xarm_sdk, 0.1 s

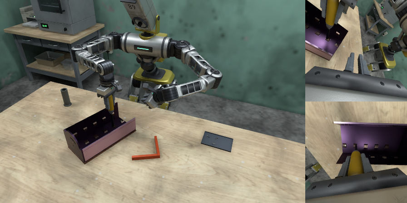R 495 -30 162, 0 0 -100, 98 -17 0, 31. L 418 127 188, -41 -73 -55, -90 23 37, 13. Base. Camera 1281 473 824, -77 -27 -58, -33 94 1
right.set_servo_cartesian([494.8, -29.7, 161.7, 179.9, -0.1, 80.0])
right.set_gripper_position(238)
left.set_servo_cartesian([418.2, 127.1, 188.0, 146.2, -48.6, -77.9])
left.set_gripper_position(98)
base.move(0.0, 0.0, 0.0)

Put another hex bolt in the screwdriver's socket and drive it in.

right.set_servo_cartesian([494.8, -29.8, 154.7, 180.1, -0.1, 80.0])
right.set_gripper_position(0)
left.set_servo_cartesian([419.2, 127.1, 187.3, 146.2, -48.6, -77.8])
base.move(0.0, 0.1, 0.0)
